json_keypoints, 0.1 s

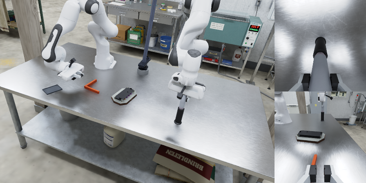R 485 -300 123, 0 99 -14, 100 0 1, 12. L 514 420 182, 1 1 -100, -17 -98 -1, 32. Camera 1554 472 842, -80 -26 -54, -36 93 8
{"right": {"points": [484.9, -418.8, 139.3, 468.9, -300.0, 122.9, 500.9, -299.9, 123.0]}, "left": {"points": [512.9, 418.3, 302.0, 509.6, 394.1, 181.7, 518.6, 445.2, 182.3]}}

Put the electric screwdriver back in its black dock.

{"right": {"points": [484.9, -419.0, 139.2, 468.8, -300.1, 122.9, 500.9, -300.1, 123.1]}, "left": {"points": [512.9, 418.3, 301.6, 512.4, 408.7, 181.6, 515.8, 428.4, 181.7]}}
